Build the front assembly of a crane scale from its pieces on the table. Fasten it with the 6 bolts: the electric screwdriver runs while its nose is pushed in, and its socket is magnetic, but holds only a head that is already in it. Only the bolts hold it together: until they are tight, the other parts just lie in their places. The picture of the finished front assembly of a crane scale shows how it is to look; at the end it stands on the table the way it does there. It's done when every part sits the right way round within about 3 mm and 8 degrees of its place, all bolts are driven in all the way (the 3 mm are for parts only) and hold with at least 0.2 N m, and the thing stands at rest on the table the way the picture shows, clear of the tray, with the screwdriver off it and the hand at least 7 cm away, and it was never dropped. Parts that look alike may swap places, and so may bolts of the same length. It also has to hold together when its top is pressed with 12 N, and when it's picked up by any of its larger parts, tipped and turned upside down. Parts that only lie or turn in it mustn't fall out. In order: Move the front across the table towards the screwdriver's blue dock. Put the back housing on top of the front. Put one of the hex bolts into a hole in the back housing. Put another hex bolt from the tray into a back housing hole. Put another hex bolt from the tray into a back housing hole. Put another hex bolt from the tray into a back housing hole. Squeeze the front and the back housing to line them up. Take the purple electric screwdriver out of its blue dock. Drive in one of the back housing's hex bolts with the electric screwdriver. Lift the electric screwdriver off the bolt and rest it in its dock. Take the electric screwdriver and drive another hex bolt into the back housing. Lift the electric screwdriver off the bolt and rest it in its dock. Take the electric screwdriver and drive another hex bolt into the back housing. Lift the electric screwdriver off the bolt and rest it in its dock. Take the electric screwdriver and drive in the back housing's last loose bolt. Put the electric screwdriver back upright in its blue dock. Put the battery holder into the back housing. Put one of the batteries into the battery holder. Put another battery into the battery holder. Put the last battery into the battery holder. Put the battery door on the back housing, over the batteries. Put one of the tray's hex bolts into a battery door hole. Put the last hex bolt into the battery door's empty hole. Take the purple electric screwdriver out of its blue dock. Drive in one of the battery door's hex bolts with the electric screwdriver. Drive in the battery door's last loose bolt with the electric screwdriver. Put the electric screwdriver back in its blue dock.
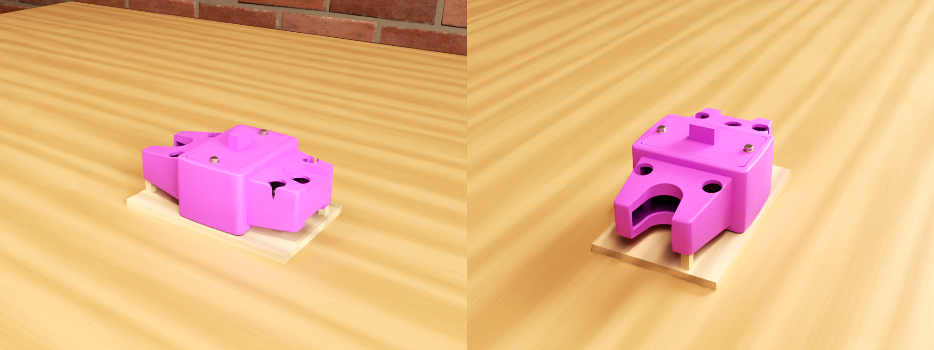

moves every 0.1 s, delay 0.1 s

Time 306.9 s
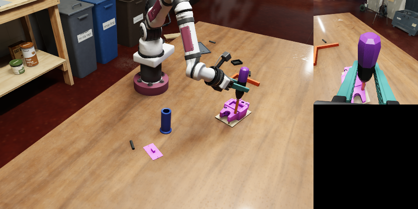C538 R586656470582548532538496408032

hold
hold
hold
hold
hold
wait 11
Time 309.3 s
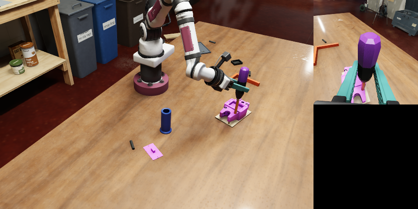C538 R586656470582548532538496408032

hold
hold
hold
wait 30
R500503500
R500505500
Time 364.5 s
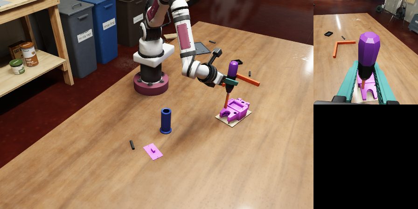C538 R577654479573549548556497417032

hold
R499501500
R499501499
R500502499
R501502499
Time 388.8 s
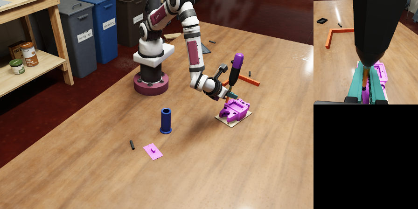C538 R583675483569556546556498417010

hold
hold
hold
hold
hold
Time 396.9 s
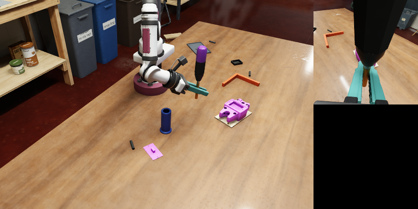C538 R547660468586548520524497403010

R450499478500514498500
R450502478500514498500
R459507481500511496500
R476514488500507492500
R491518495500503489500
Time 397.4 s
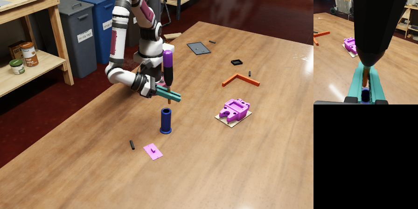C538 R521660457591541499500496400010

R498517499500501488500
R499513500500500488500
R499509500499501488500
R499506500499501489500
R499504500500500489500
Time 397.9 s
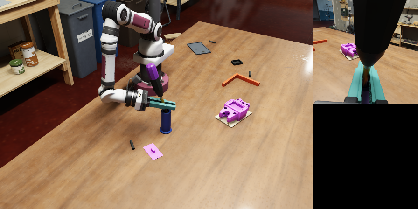C538 R519668456598518496497496400010

R499504500500500490500
R499503500500500492500
R500501500500500494500
R500500500500500495500
R500500499500500496500
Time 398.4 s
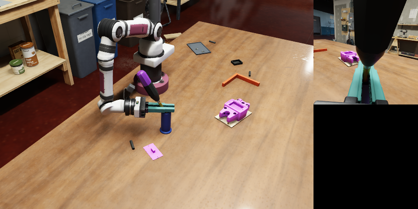C538 R519669456600500496496496400010

hold
R499500500
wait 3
R499501500500500501514
R499501500500500501505
hold
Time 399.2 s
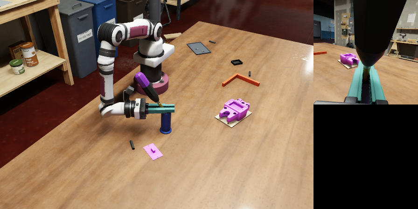C538 R519669456600495496496496400010

hold
R500500500500500500529
hold
hold
hold
hold
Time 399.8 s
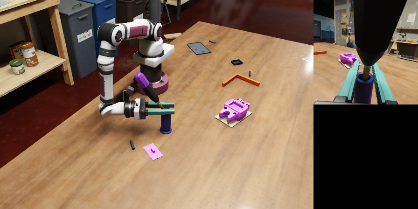C538 R519670456600496496496496400036

hold
R498498500500500500515
R494493501
R489486501500500500518
R484480500
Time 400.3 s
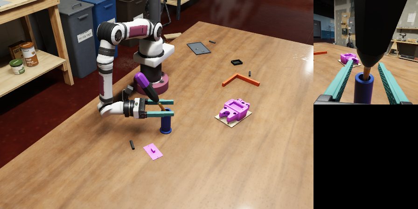C538 R518668456600496496496496400059

R478476501
R472472501
R471473501
R474476500
R480481500
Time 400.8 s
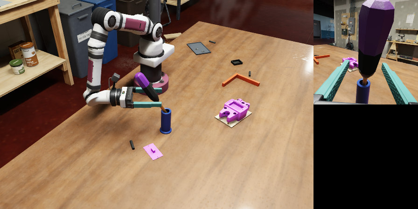C538 R505656456600497496496496400076

R486487500
R492493500
hold
hold
R500500500
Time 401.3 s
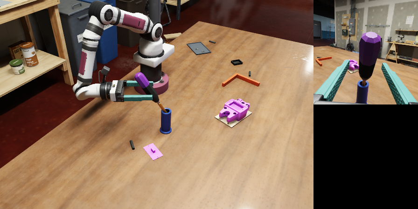C538 R499650456600496496496496400076

hold
hold
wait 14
R500500500500501500490
R500500500501502500500
R500500499502503500477
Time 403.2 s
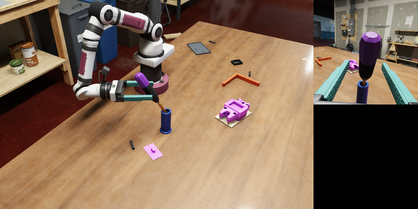C538 R499650457600496495495497400076

R500500499503503501500
R501500499503504501489
R501500499503505500500
R500500499503504500500
R500500499503503500500
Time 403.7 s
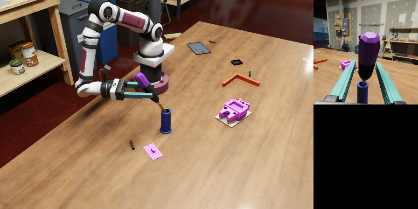C538 R499650456599497488488502401046

R500500499502503500500
hold
hold
R500500500500500500460
R500500500500500500460
R500500500500500500460
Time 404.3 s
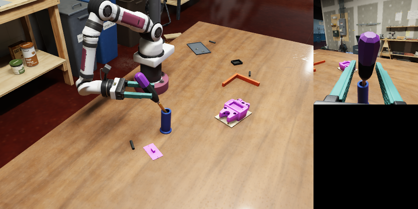C538 R499650456599497485485504401046

R500500500500500500460
R500500500500500500468
hold
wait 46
R501499500500499501500
R503497501499497503500
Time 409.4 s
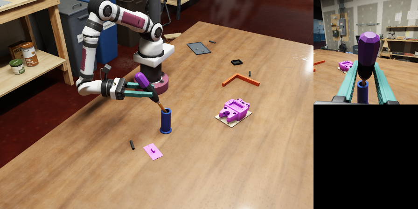C538 R499650456599497484484504401032

R505493501498495506500
R507489501496494509500
R510484501496493512500
R512477501497494514500
R514475502498495515500
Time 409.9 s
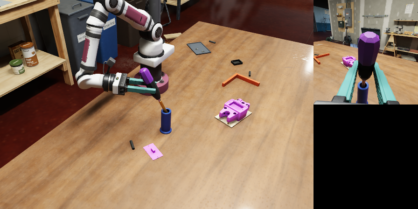C538 R502644456599514495495498400032

R517477506498493514500
R518484510497489511500
R518492515497486507500
R517496517497483504500
R516497518496482503500
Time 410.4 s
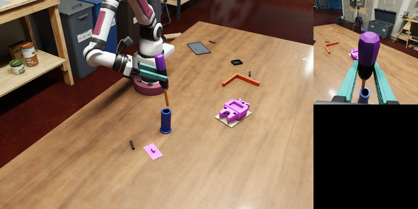C538 R511636460593535508511494401032

R514498518496482504500
R513499519496482504500
R511498518496482503500
R509498517496482503500
R507499517497481503500
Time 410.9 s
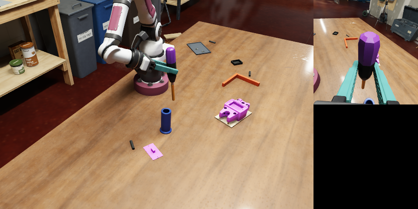C538 R519635470583544535543489411032

R507499516497482502500
R506498515496482502500
R505498515496482502500
R503499515496482502500
R502499514496482502500
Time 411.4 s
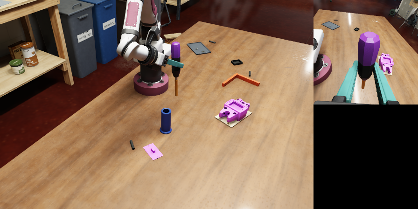C538 R523634479565551557571486431032

R501499512496482502500
R500499511497482502500
R499499511497482501500
R499499510497482501500
R499499509497482501500
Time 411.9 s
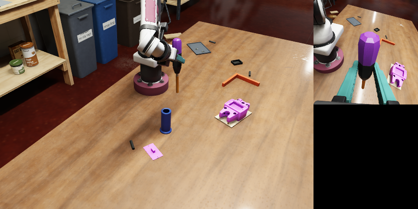C538 R524634486541558571590485460032

R498500507497482501500
R498500506497482501500
R498499506497482501500
R498499505497482501500
R497500503497482500500
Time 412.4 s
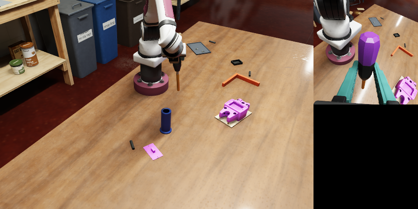C538 R524634491514563576599486493032

R498500502497481500500
R498500501497481501500
R498500500498482501500
R498500499498482500500
R499500498498482500500
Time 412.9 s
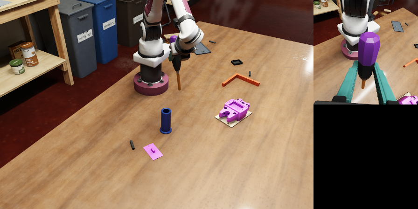C538 R523635492487568573595488528032

R500500498498482500500
R500500497498482501500
R501499496498482501500
R502500495498482500500
R502500494498482500500
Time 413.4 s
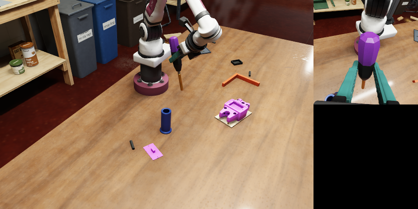C538 R522635492463570561580491559032

R503500494498481500500
R505500493498481501500
R506501493499482501500
R506501493499482501500
R507501492499482501500
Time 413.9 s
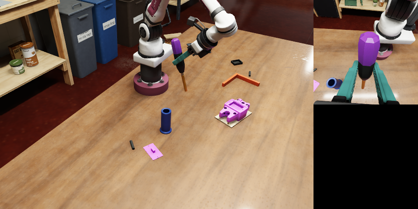C538 R524635489444571542555494583032

R509501492498482501500
R510501492499481500500
R511500492499481500500
R512500491499482501500
R514501492498482502500
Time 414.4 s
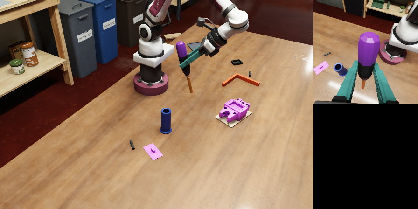C538 R528636485432571519523497597032

R515502492498481501500
R516501493499481501500
R517501494499482501500
R518501494499482502500
R519502495499482502500
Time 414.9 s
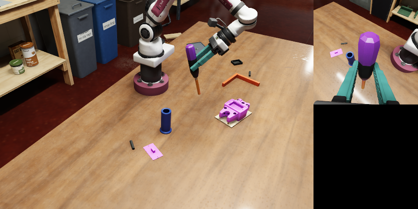C538 R536637481428569492489500599032

R521502496498481502500
R522501498498482502500
R523501498499482502500
R524502498499481502500
R525502500498481502500
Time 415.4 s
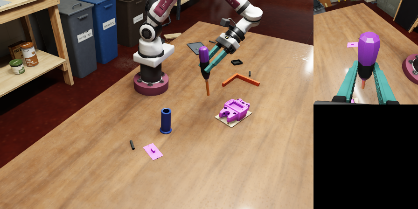C538 R546638479432565466456501590032

R526501501498482502500
R527501503498482502500
R527501504498482502500
R528502506498482502500
R529502507498482503500
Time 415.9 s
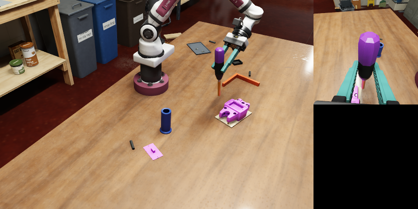C538 R559639480445560442428501570032

R529502509497481503500
R529502511497481502500
R529502512497482502500
R529502514497482503500
R530503516497482503500
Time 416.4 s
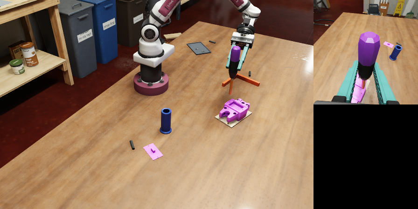C538 R576641485467554422408499539032

R528508516497483502500
R523515515497486502500
R516519511498490502500
R508518505
R502513501
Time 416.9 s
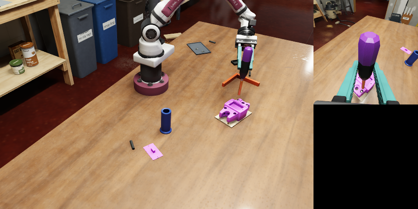C538 R587647491485548414401496515032

R500505500500500499500
hold
R500499501
hold
hold
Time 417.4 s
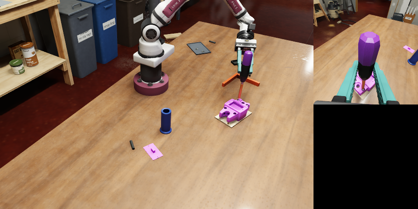C538 R588650491486549414401497514032

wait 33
R499502501
R499504502
R500504502
R500504501
hold
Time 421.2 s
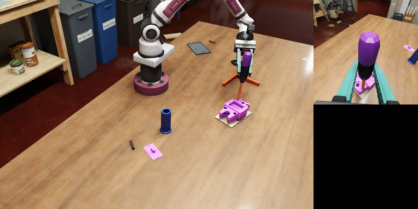C538 R588652492486549414401497515032

hold
hold
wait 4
R499502500
R499504501
R499503501
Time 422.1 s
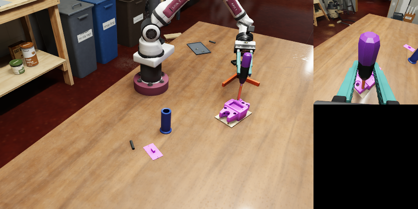C538 R588653492486549414401497514032

hold
hold
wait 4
R500502500
R500504500
R500505500
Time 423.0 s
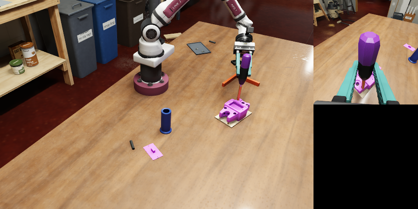C538 R587654492486548414401497514032

R500505500
R500504499
R500505499
R500504500
R500504500
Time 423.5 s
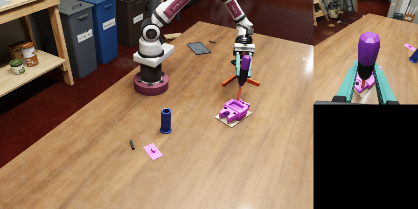C538 R587655492486548413401497515032

R500505500
R500506500
hold
R500507499
hold
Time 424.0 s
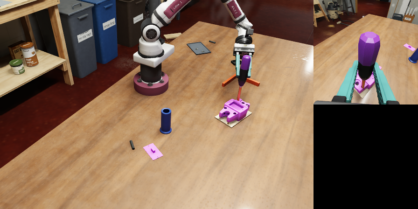C538 R588656492486547413401497515032

hold
hold
hold
R500507499
hold
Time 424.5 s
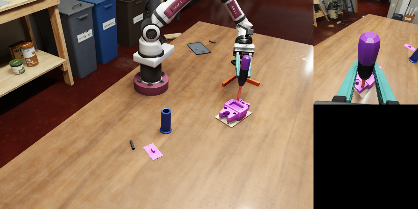C538 R588656492486547413401497515032

hold
hold
hold
R500507499
hold
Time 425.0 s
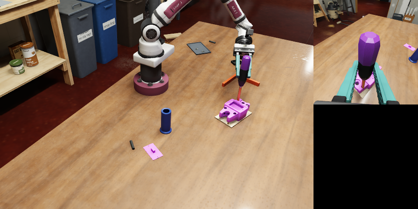C538 R588656492486547413401497515032

hold
hold
hold
hold
hold
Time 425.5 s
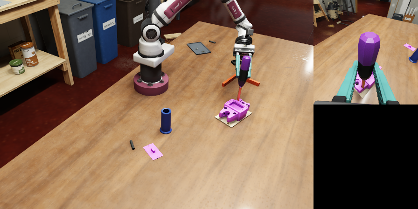C538 R588656492486547413401497515032

hold
hold
hold
R499506499
hold
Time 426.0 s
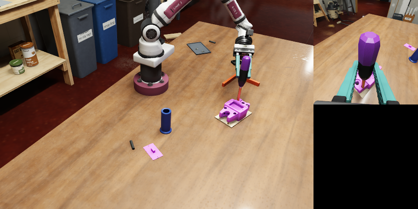C538 R588656492486547413401497515032

R500506499
hold
R500507499
hold
R499506499
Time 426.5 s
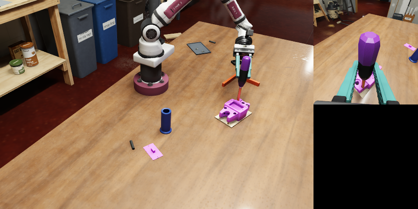C538 R588656492486547413401497515032

hold
hold
hold
R500506500
hold
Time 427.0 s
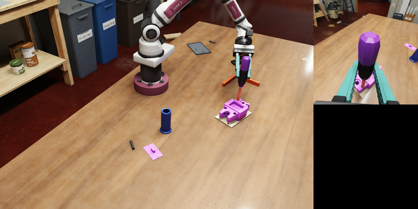C538 R587657492486548413401497514032

hold
R500506499
R500507499
hold
hold
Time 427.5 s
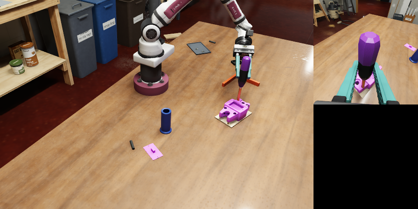C538 R588657492486547413401496514032

R499506499
hold
R500507499
hold
hold
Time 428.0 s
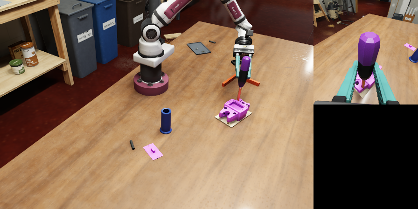C538 R588657492486547413401497515032

hold
hold
hold
hold
hold
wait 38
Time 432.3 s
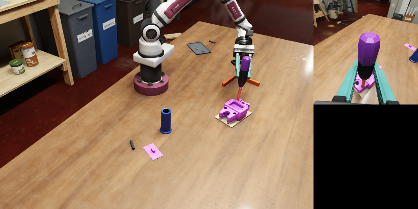C538 R588657492486547413401497515032

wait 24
R499506499
R499502499
R499498500
R500496500501500500500
R500496501500500501500
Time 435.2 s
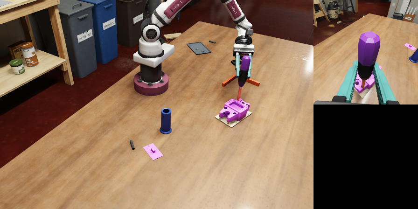C538 R587656492486548413401497514032

R500497502498500501500
R501498504497500500500
R501499504497500500500
R501499504497500501500
hold
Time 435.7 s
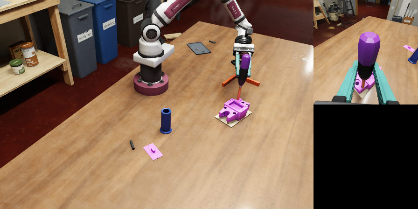C538 R588655494486544412401497515032

R500500501499500500518
hold
R500499500
hold
hold
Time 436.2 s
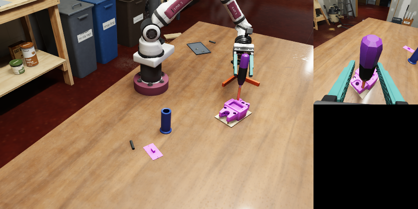C538 R588655494486543411401497514050

hold
hold
hold
hold
hold
